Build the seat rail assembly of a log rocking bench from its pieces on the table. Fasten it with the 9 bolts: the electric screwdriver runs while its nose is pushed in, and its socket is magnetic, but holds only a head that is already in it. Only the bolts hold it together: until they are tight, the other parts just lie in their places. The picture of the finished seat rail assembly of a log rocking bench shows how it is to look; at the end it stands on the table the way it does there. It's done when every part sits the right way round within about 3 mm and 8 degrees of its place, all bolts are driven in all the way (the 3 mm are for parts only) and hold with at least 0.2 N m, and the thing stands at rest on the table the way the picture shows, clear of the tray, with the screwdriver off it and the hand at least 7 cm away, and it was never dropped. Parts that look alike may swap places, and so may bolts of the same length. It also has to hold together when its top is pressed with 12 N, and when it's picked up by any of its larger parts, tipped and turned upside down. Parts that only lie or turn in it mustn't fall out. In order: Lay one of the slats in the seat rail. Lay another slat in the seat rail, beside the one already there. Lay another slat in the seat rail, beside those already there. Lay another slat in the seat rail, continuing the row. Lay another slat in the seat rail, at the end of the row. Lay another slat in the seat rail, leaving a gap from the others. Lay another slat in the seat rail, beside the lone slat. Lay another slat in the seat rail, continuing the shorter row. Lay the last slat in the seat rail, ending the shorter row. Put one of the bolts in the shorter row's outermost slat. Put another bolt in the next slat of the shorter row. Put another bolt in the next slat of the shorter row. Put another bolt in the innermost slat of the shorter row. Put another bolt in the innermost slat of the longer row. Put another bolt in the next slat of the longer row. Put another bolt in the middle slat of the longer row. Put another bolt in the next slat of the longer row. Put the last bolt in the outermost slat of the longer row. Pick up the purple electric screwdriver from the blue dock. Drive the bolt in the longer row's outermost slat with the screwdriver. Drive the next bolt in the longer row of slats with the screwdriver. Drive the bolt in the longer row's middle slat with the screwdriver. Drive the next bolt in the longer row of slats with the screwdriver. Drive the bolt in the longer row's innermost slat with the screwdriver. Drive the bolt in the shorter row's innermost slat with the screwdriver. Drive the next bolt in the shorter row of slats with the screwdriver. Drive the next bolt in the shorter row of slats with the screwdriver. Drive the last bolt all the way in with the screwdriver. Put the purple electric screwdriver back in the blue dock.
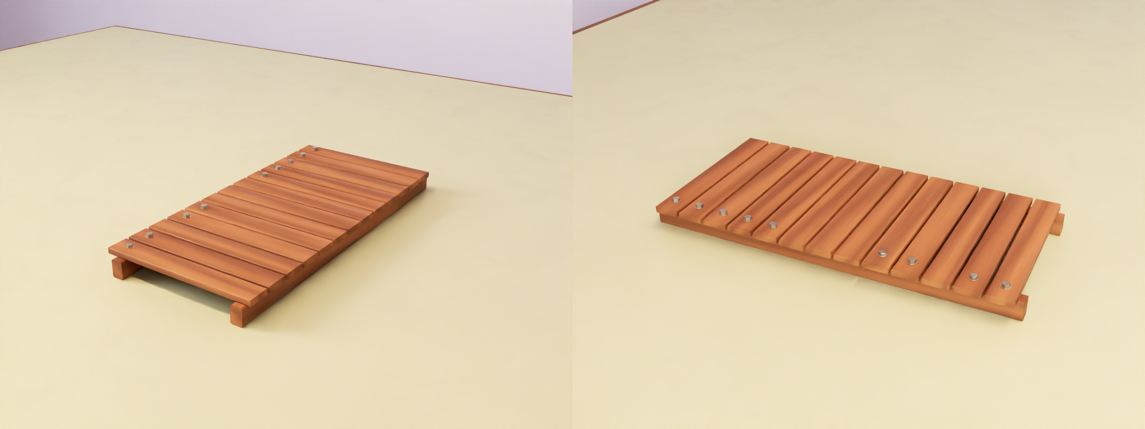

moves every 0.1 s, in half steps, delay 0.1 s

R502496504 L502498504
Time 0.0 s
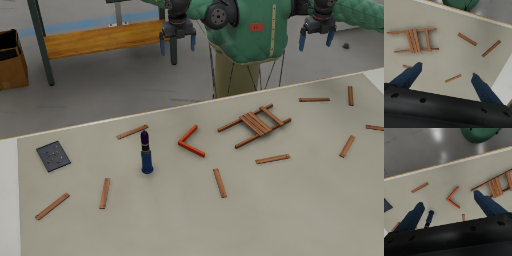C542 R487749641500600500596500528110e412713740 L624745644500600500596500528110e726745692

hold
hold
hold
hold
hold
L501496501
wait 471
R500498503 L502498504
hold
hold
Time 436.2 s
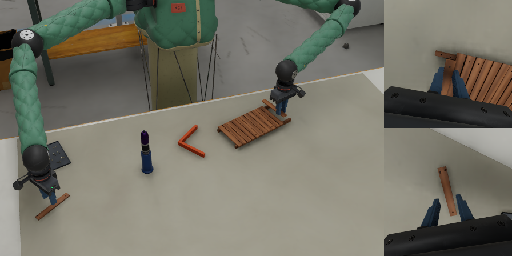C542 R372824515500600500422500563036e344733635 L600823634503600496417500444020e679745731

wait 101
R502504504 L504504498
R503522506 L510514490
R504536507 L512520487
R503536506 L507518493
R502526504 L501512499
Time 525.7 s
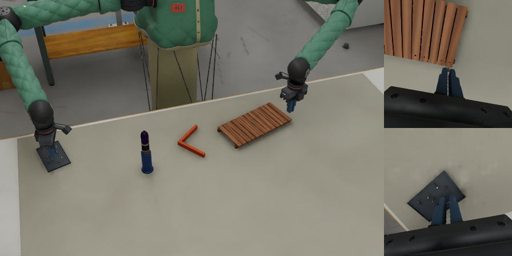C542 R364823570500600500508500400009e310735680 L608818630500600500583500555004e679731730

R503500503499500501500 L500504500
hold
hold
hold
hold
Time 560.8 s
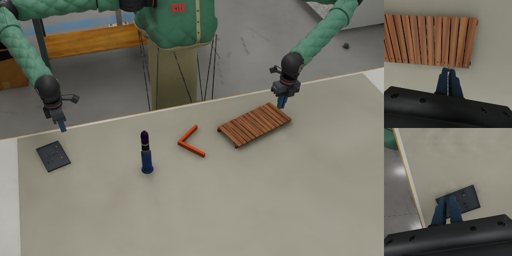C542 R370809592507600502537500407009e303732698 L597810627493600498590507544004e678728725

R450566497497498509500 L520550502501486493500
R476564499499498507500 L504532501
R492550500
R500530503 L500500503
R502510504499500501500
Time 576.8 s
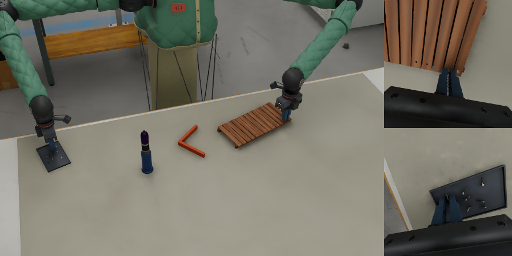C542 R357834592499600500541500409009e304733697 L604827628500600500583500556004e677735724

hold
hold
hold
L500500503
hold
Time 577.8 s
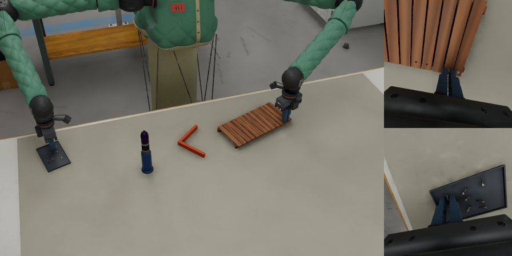C542 R357834592499600500541500409009e304733697 L604827628501600500583500556004e677735724

hold
hold
hold
R500496503500498500491 L500502503500500500514
L500502503500500500506
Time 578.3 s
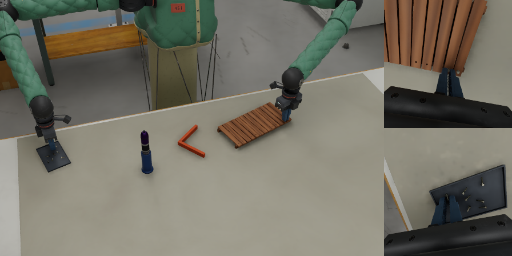C542 R357834592499600500541500409009e304733697 L604827628501600500583500556004e677735724

hold
L503498503
hold
hold
hold
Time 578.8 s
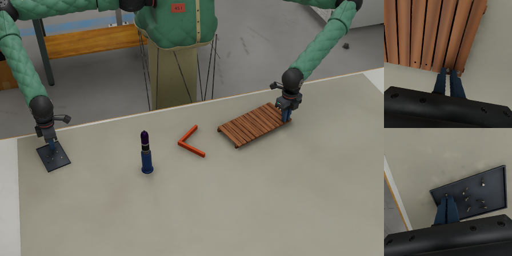C542 R357834592499600500542500409002e304733697 L604828628501600500583500556010e677735724

R501498501
hold
hold
hold
hold
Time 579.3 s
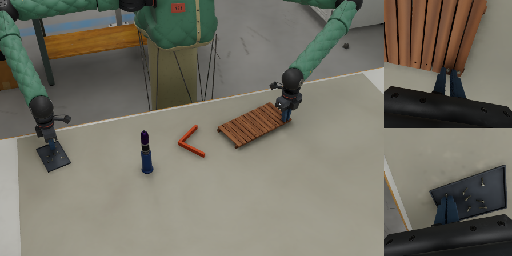C542 R357834592499600500542500409002e304733697 L604828628501600500583500556010e677735724

hold
hold
hold
hold
hold
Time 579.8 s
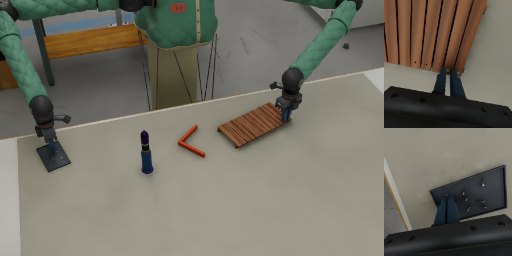C542 R357834592499600500542500409002e304733697 L604828628501600500583500556010e677735724

hold
hold
hold
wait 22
R500494503 L500496503
R500476503501502499500 L499474501500504503500
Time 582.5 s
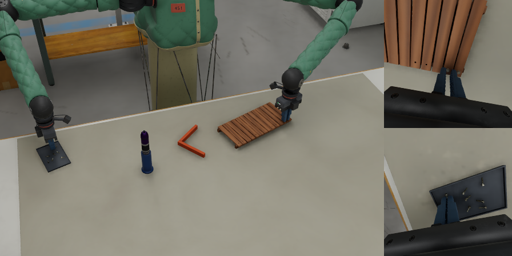C542 R357834592499600500542500409002e304733697 L604828628501600500583500556010e677735724

R503452503500502497500 L497446503499512507503
R511426502500502494500 L486420500495524511500e503476511
R526412505501502493500e499502504 L470410497492536517500
R550416505503502491500 L443418488489542520500e495480487
R574438509504504490500e506516479 L416442482489542520500
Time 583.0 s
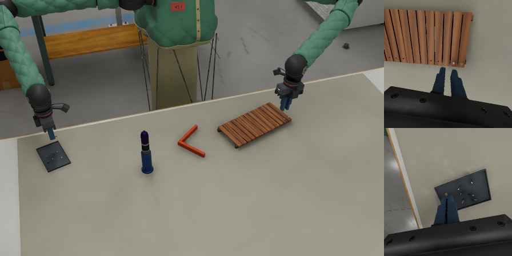C542 R360818592504600500540499408002e303730701 L599811627490599497592510537013e679731728

R594450508504504490500 L397452475487544520500e481492447
R599474511505502489500e514516456 L392476481485544519500
R605474508504502490500 L390472480482542519500e478508444
R608484511504504490500 L393480482479542519500
R604480509504504490500 L396474479478542518500
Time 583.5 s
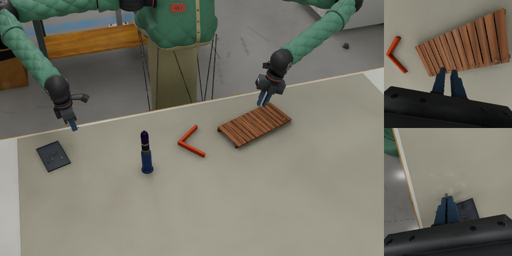C542 R386808594513599504537499407002e305732694 L571801621471595491596529496013e674731717

R608484513504504490500 L390480480477542519500e470520436
R606482509502504489500e526506437 L390482480475540518500
R606480506502502489500 L388480480474540516500e464528436
R605476508504502490500 L389476481471538517500
R608484516504504490500 L389480481471538517500e460540438
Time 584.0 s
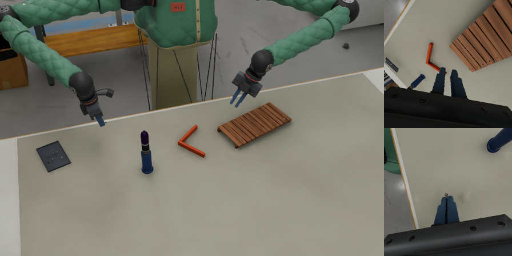C542 R414804595522597507534499406002e310733680 L541795615452587486580537453013e667734702

R609480515502504489500 L390476480468536517500
R608480513502504489500 L390476480467536515500e454532438
R607482512504502490500 L392478481464534515500
R604480509504502490500e547502426 L393476480464532515500
R605480508504504490500 L393478480462532514500e444538440
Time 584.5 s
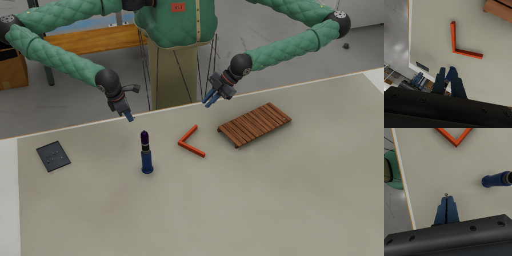C542 R443800598531595509531499405002e319734664 L511790609435574481554527420013e656743687

R605480505504504490500 L393482480462530514500
R598484509504502490500 L400488481464526513500
R588488511503502491500 L413504482468520511500e443544452
R571486509501502493500 L429512485476514508500
R548488507503502494500 L454516490487506505500
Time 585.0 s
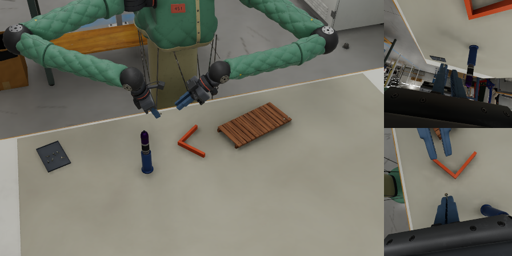C542 R469797600539591512529500404002e332735647 L484789603423559478530503405013e641752672

R529490508 L474510495
hold
L501498501500500500500
hold
R501498501
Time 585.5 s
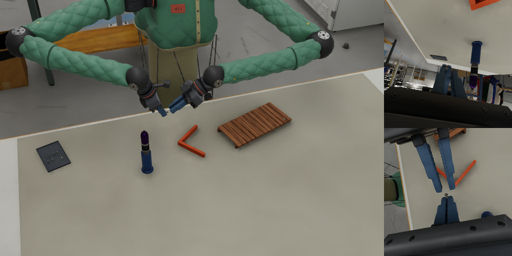C542 R474796600541590512528500404002e335736643 L480791601422558477528500404013e636756669

hold
hold
hold
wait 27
L494500503
L486504503
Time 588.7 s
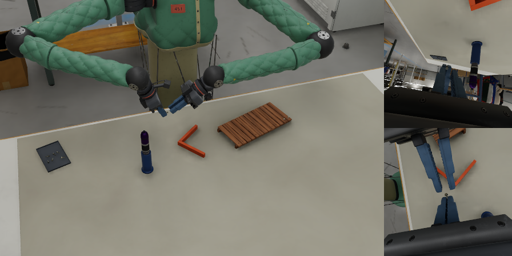C542 R474796600541590512528500404002e335736643 L480791601422558477528500404013e636756669

L484506502
L486506500
L492502500
hold
hold
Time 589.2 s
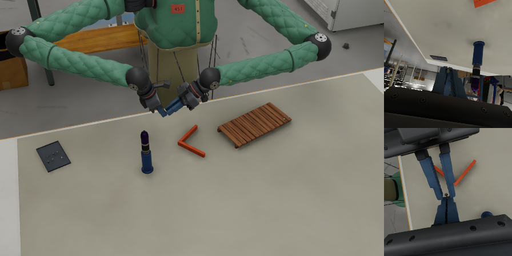C542 R474796600541590512528500404002e335736643 L476793601422558477528500404013e634757667

L502498504500500500487
hold
hold
L500496503
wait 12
R503498503500500500515
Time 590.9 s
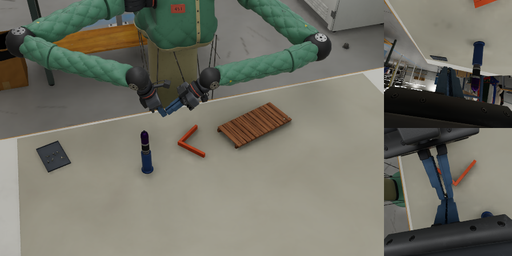C542 R474796600541590512528500404002e335736643 L476793601422558477528501404006e634757667

R503498503500500500508
hold
hold
R500496503
hold
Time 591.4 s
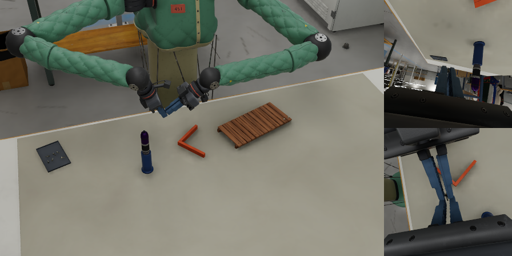C542 R474796600541590512528501404009e335736643 L476793601422558477528501404006e634757667

R490486499500504503500 L513492507501498499500
R472470495502512504500 L534482513508494497500e520484513
R443470491506522508500 L563482518520486494500
R415488486513534512500 L587494524531478490500e546468535
R397506481516544515500 L604508523541470489500
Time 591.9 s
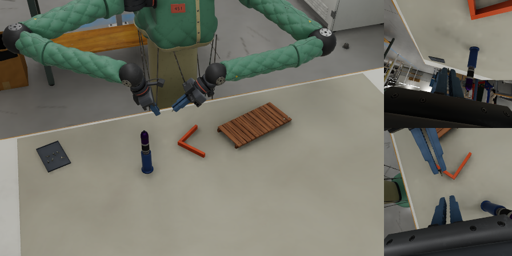C542 R465792598538592511516505401009e332734647 L486791603425563478536509407006e638753670

R393514477515546516500e463494548 L610514518542468487500
R390518477513546518500 L610520518542466484500
R390520480513548518500 L612520520540462483500
R395522484512548517500 L610522523538462483500
R393518480509548517500 L608518519536460482500e535472538
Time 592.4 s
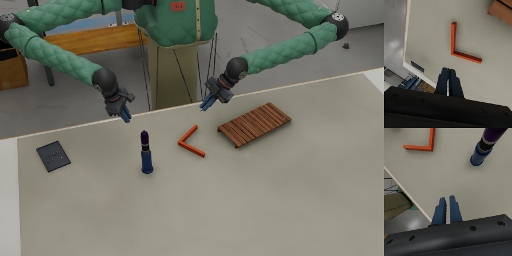C542 R436797592529595509471518406009e320732662 L515795608441579482565533432006e653743684

R393518482508548515500 L605518519535460483500
R390520482508550515500 L612516520533458482500e531470540
R392520484508550515500e483504533 L615518523531456482500
R396518482508548515500 L615518523526454481500e528474540
R396520479505548515500e488510524 L610522523526454481500
